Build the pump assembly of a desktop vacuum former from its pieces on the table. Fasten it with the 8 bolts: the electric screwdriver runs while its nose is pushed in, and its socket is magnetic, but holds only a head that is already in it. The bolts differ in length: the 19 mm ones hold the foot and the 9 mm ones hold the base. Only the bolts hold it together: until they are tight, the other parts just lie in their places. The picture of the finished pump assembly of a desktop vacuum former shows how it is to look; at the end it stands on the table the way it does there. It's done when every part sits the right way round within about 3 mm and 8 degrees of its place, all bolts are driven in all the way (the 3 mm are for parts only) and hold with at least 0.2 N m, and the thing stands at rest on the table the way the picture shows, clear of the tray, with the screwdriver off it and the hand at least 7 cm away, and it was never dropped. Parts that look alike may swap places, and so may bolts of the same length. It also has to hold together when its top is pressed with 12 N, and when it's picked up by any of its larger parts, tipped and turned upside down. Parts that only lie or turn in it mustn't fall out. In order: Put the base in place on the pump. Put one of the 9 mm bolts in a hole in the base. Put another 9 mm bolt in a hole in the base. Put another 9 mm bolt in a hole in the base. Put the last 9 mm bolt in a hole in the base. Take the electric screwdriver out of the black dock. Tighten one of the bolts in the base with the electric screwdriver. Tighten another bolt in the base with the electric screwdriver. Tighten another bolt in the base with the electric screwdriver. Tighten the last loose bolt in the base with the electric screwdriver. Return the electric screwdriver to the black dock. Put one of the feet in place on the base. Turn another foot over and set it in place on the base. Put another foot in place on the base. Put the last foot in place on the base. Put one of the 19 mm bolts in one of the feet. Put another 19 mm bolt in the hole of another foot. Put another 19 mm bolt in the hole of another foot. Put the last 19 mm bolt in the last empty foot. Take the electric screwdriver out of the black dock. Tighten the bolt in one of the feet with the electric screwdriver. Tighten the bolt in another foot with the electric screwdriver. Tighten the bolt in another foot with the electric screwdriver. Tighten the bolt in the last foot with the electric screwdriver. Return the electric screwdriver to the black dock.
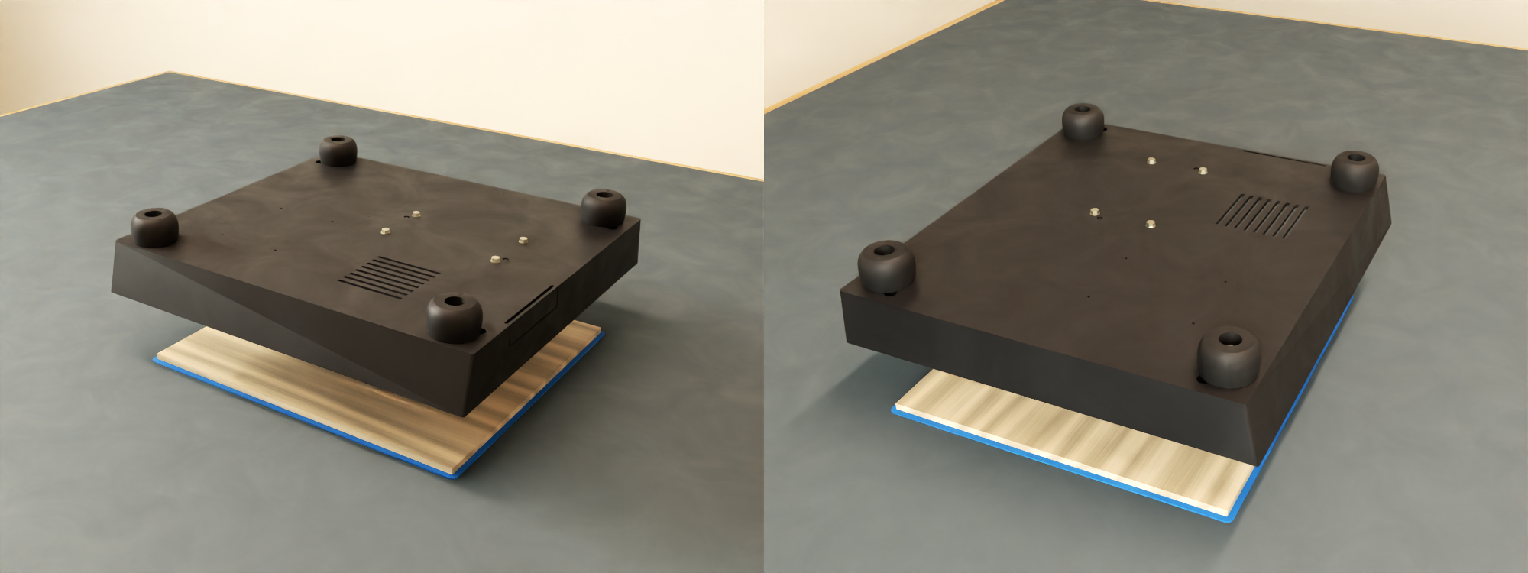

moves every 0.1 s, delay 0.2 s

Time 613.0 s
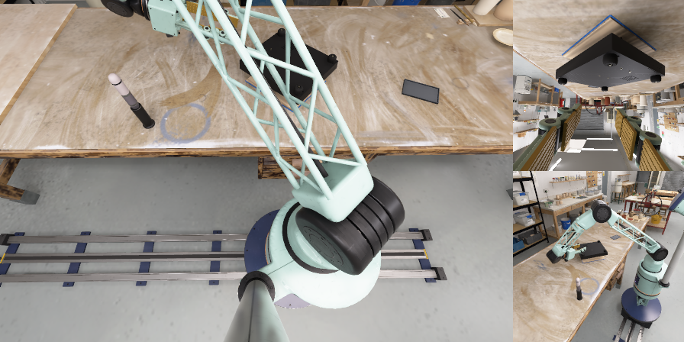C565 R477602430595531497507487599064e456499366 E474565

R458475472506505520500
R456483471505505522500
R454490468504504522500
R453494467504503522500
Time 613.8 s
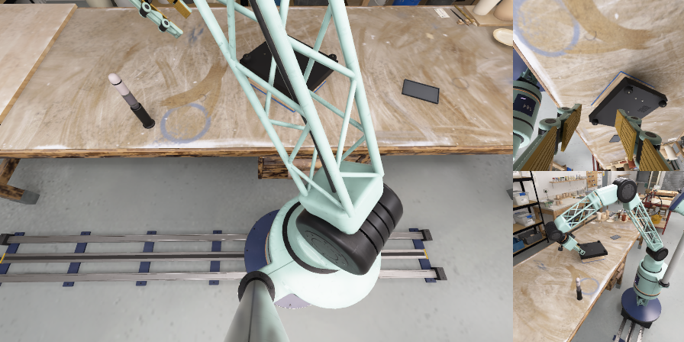C565 R442584407563578499528479594064e467468336 E474565

R451503467501505525500
R451506469501505524500
R451509469500504522500
R452511470500504519500
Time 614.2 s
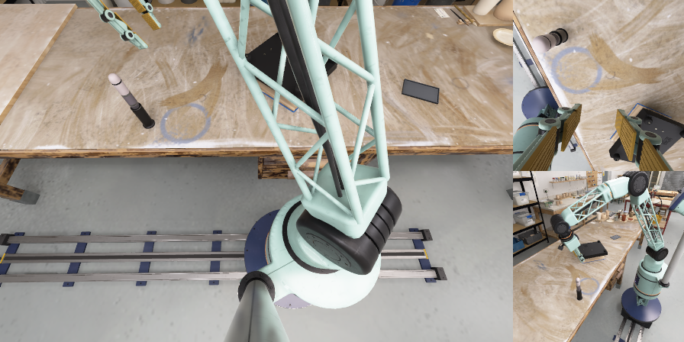C565 R421584393537593500538485591064e473459324 E474565

R457514473500505518500
R464515476500505517500
R474512483500504514500
R483508490499502510500
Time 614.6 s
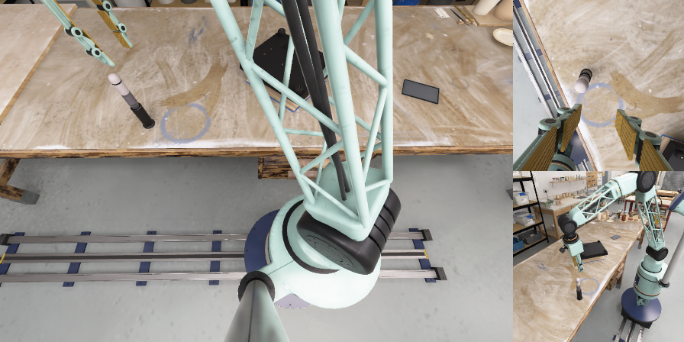C565 R402589381514599500546493589064e476455316 E474565

R492505496499501506500
hold
hold
hold
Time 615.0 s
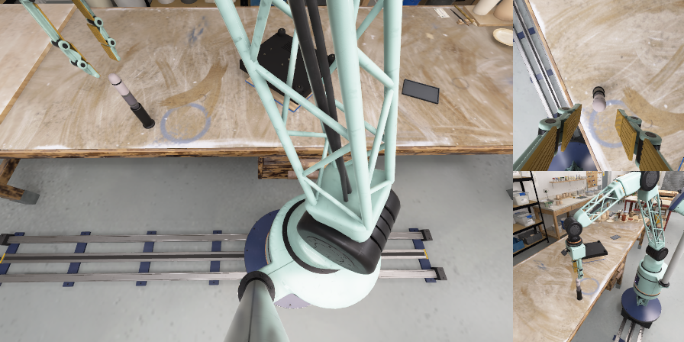C565 R394592376501600501550499587064e478453314 E474565

hold
hold
hold
hold
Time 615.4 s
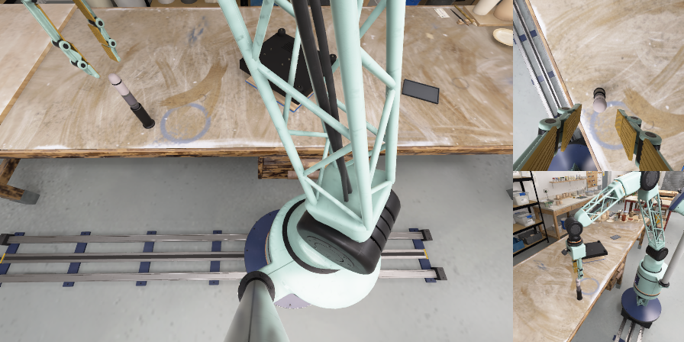C565 R394592376500600500550500587064e478453314 E474565

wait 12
R499505501
R499513502
R499523503
R499531502
R498537503
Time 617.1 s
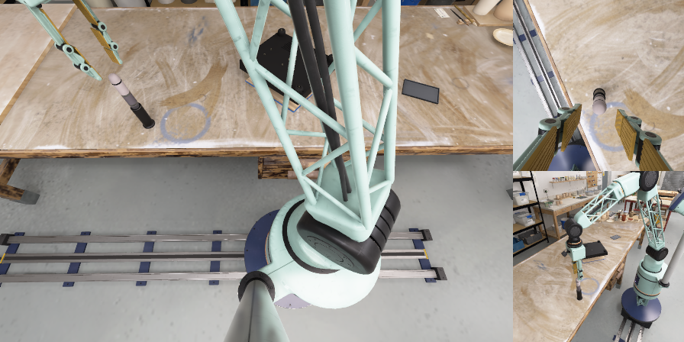C565 R393596376500600500550500587064e477454315 E474565

R498538503
R498532503
R498524501
R500514500
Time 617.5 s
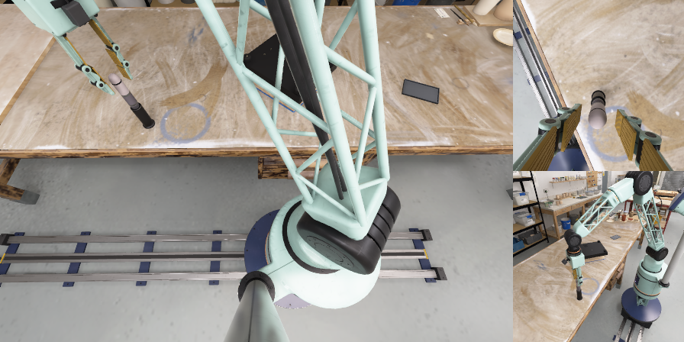C565 R393611377500600500550500587064e471459319 E474565

R500506500
hold
hold
hold
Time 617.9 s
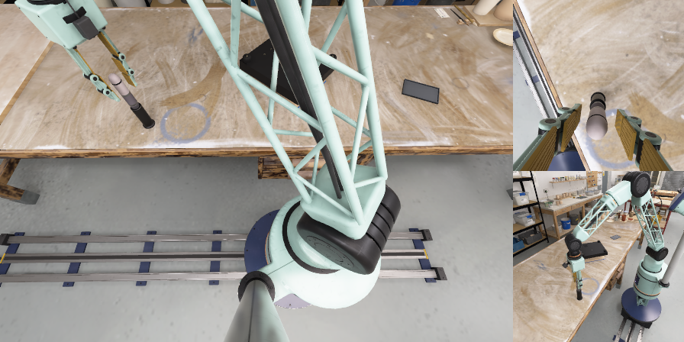C565 R392616378500600500550500587064e468461322 E474565

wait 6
R500500499
R500499498
R500499498
hold
hold
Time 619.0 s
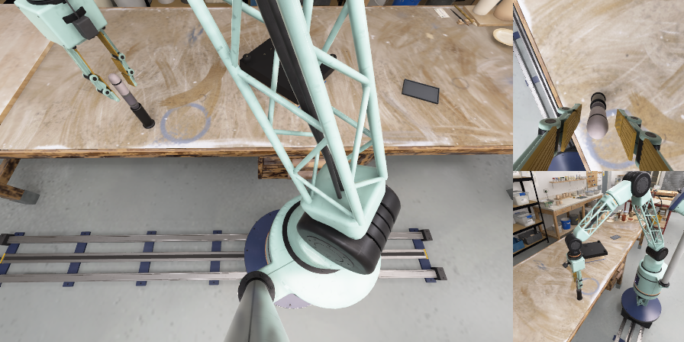C565 R392616377500600500550500587064e469461321 E474565

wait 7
R500500500500500500460
R500500500500500500460
R500500500500500500460
R500500500500500500460
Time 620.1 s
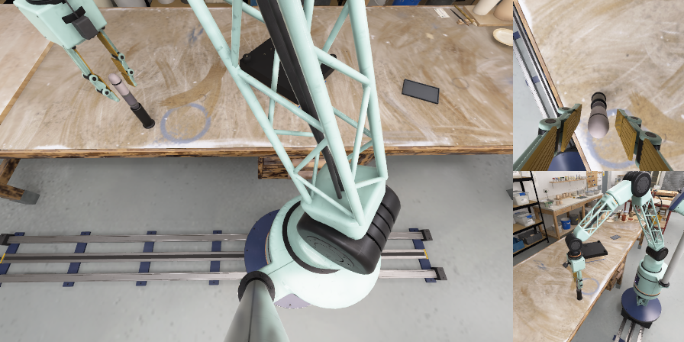C565 R392616377500600500550500587063e469460321 E474565

R500500500500500500460
R500500500500500500469
hold
hold
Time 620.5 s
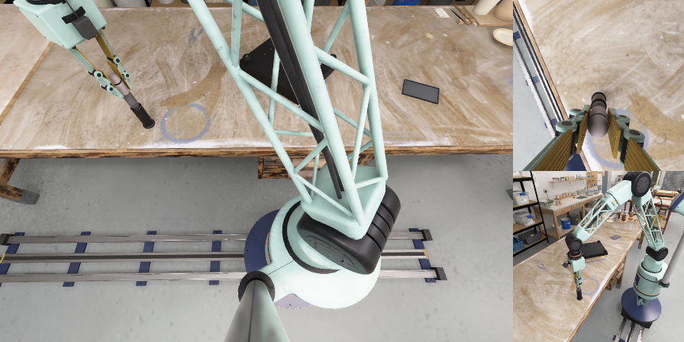C565 R392616377500600500550500587030e469460321 E474565

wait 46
R500499500
R500493500
R500484499
R501469499
R501457500
R501447500
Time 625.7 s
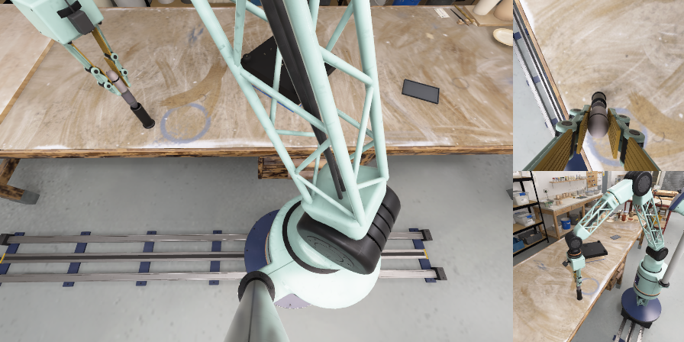C565 R393612377500600500550500587030e470459320 E474565

R501443500
R506445505
R512450512
R522465526
